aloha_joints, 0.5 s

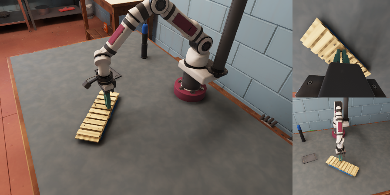R joints 9 46 92 -13 50 159, 442 -69 49, 0 0 -100, 0 100 0, 6. Camera 667 580 685, -42 -63 -66, -85 53 4
[0.154, 0.799, 1.599, -0.232, 0.868, 2.769, 0.08]

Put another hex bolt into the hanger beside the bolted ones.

[0.152, 0.801, 1.605, -0.229, 0.859, 2.919, 0.20]
